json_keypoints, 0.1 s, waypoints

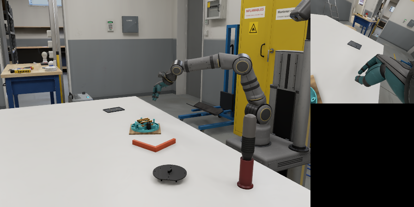R 489 -316 119, 38 4 -92, 2 -100 -3, 0, tips 13 29 104, 13 49 105, 6 36 62. Base. Camera 1077 1048 448, -39 -89 -23, -92 40 -1
{"arm": {"points": [443.9, -320.8, 229.6, 489.0, -306.2, 118.9, 489.5, -326.7, 118.3], "thumb": [12.5, 29.4, 104.1], "index": [13.4, 49.0, 105.3], "middle": [5.7, 36.0, 62.2]}, "base": [0.0, 0.0, 0.000]}

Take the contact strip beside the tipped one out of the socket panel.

{"arm": {"points": [453.2, -304.4, 226.9, 498.3, -290.5, 116.1, 498.7, -310.5, 115.5], "thumb": [12.5, 29.2, 104.1], "index": [13.1, 48.2, 105.3], "middle": [5.7, 36.2, 61.4]}, "base": [-0.7, -0.7, 0.000]}
